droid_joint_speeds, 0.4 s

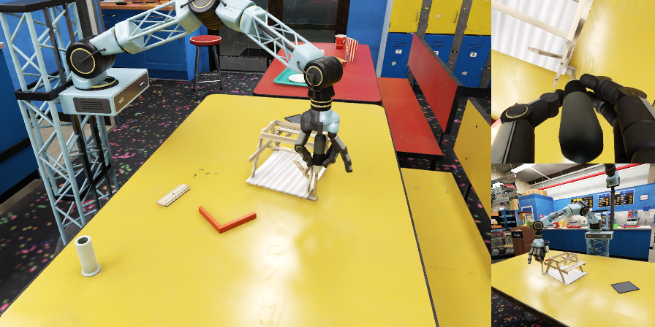R joints -1 65 -42 60 42 67 -37, 899 -271 152, 2 0 -100, 100 -2 2, 24, tips 0 -22 175, 30 18 177, 0 26 178, -30 95 176. Torso joints 508. Base. Camera 826 -1326 729, -12 86 -49, 99 14 -1

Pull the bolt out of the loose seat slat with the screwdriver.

[-0.12, 0.07, -0.26, 0.04, 0.21, 0.06, 1.40, 0.94, 0.000, 0.000, 0.000, 0.000, 0.000, 0.000, 0.000, 0.000, 0.000, 0.000, 0.000, 0.000, 0.002, 0.000, 0.000, 0.000]
